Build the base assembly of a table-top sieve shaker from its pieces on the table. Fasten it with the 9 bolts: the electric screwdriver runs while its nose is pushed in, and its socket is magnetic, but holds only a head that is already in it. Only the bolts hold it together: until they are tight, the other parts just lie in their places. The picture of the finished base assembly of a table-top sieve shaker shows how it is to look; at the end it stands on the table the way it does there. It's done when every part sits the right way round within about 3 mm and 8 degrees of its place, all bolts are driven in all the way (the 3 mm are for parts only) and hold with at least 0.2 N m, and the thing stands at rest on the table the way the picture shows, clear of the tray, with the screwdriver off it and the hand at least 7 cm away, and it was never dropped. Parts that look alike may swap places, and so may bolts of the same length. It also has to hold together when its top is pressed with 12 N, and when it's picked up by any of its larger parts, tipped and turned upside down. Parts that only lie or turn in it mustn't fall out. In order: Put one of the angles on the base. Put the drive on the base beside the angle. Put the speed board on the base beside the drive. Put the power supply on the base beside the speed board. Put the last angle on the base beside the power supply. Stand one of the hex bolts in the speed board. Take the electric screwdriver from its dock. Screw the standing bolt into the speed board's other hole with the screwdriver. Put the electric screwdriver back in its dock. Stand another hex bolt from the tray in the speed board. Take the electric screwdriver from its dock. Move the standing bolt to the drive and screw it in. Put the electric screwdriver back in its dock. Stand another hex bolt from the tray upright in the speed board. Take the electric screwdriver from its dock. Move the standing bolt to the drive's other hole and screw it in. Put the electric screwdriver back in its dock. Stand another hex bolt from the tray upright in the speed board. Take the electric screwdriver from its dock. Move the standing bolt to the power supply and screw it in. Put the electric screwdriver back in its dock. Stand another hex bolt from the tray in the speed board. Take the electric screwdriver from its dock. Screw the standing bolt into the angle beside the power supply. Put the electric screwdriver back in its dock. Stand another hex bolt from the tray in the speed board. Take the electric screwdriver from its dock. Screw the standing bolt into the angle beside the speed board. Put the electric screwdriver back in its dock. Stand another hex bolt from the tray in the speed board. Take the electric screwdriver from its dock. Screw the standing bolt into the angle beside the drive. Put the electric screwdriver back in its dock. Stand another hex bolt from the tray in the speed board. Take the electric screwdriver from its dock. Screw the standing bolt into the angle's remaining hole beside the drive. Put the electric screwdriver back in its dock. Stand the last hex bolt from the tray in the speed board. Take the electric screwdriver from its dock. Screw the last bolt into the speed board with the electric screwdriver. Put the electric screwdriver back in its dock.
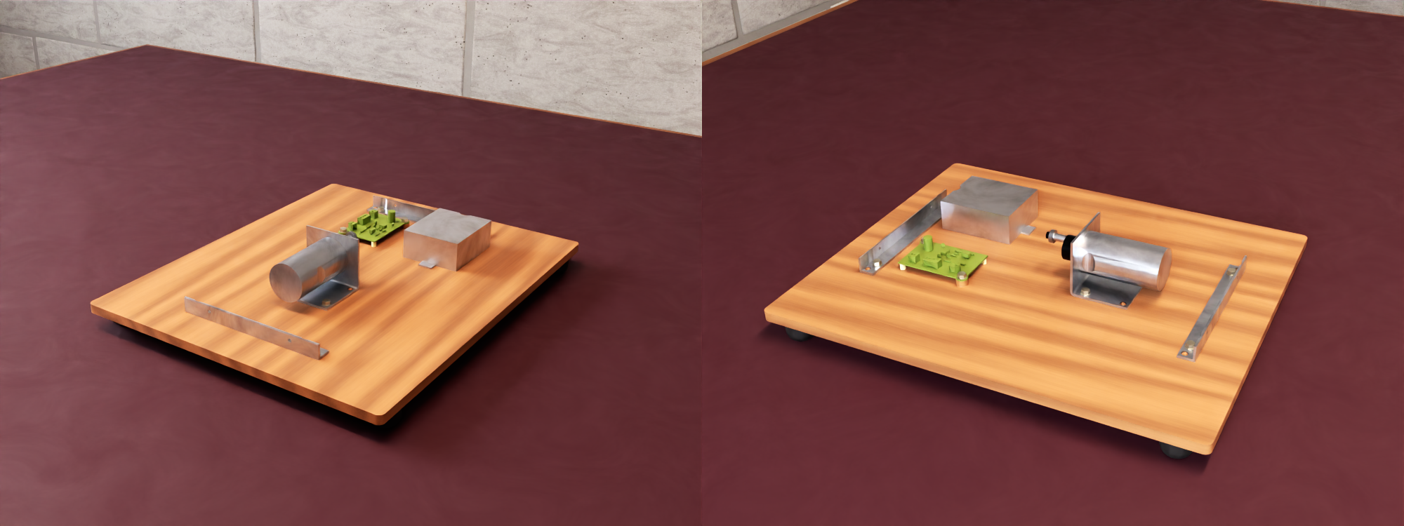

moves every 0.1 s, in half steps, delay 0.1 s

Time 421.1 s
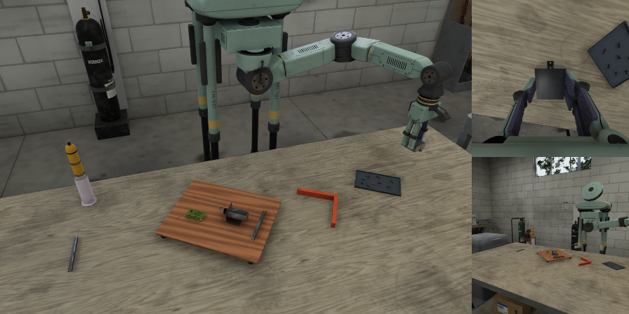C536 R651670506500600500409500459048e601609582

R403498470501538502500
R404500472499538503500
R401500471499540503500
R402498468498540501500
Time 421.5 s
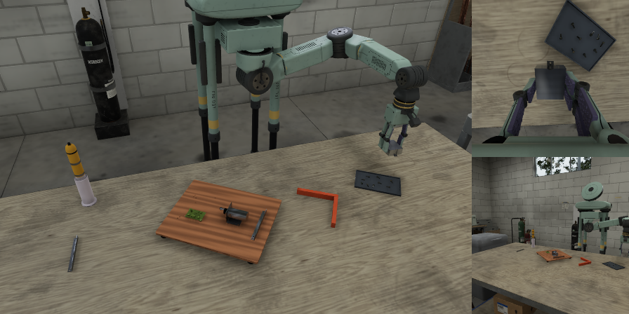C536 R627670500500600500400500491048e600607586

R401496467500540500500
R403496470501538502500
R401496467499538503500
R402498466499538503500
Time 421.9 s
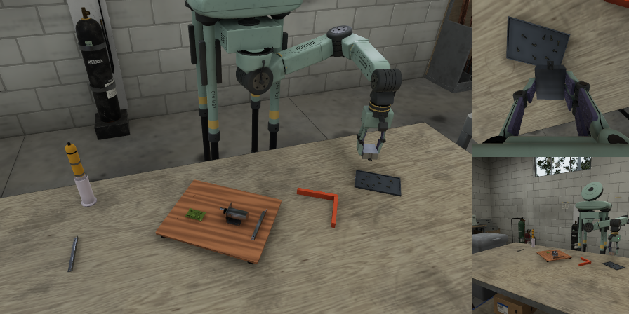C536 R608669494500600500401500517048e600606584

R401498464501540502500
R398500466500540500500
R399502468498538501500
R402502468499538503500
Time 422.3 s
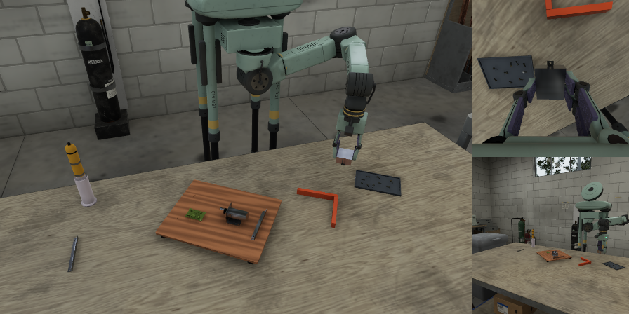C536 R586669487501600500410501545048e602605576

R397502469501540502500
R397502473500538500500
R395502472498538501500
R392500472499540503500
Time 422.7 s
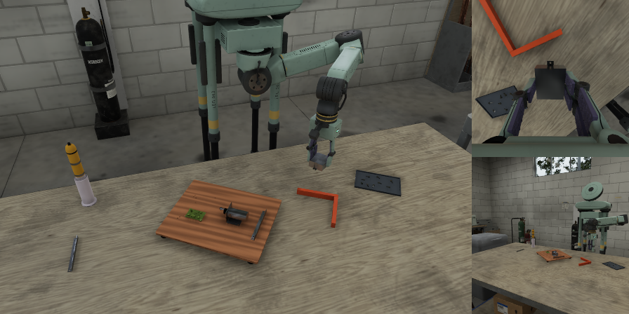C536 R563670481501600500428501569048e604604562

R398498470501538502500
R403496470500538500500
R403496470498538501500
R402498468499540503500
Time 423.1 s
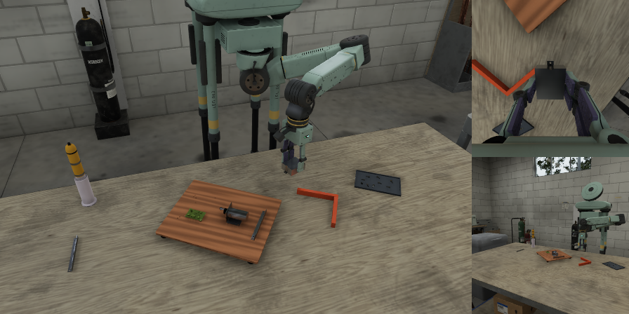C536 R541670475501600500451500587048e602603541

R404500469501540502500
R403502470500540500500
R405502474498538501500
R403500475499538503500e457510405
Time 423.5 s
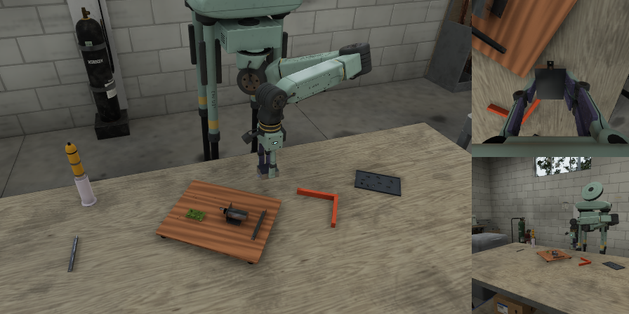C536 R519670469501600500479500598048e594602519

R405500471499538503500
R402500466498540501500
R403500467498538501500
R401500471500538500500
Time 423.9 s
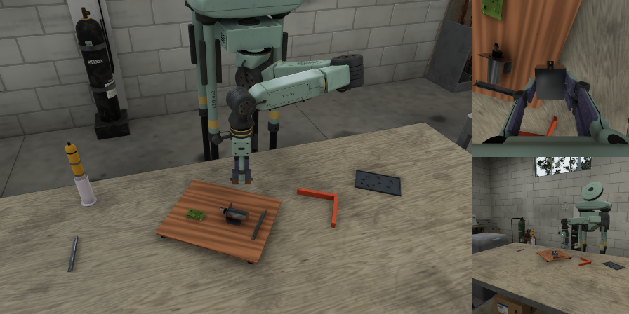C536 R498670463500600500508500600048e581604499

R405504474500536500500
R410510475498532501500
R426514480498524501500
R447516484498516501500
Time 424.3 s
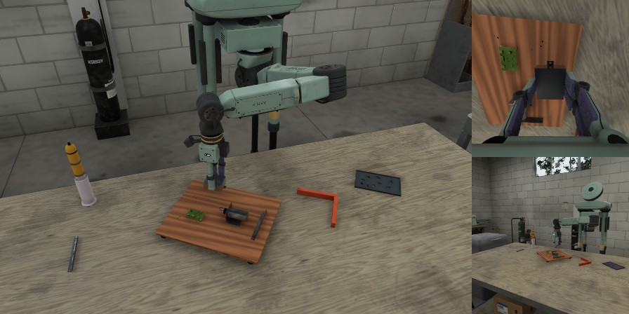C536 R478673458501600500533500594048e565606484

R468516488499510503500
R485516494
R495510498
hold
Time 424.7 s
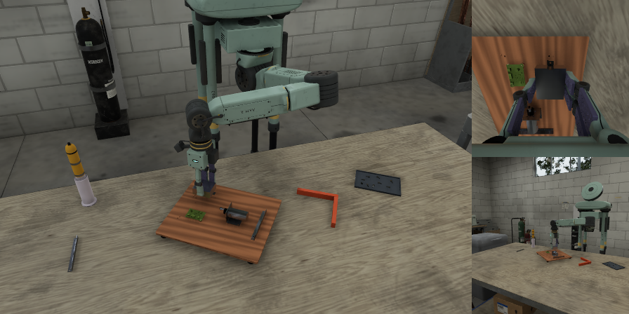C536 R474676456500600500536500593048e561608481

R500498500
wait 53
R500500500
R500508496499500498500
R501518493501498497500
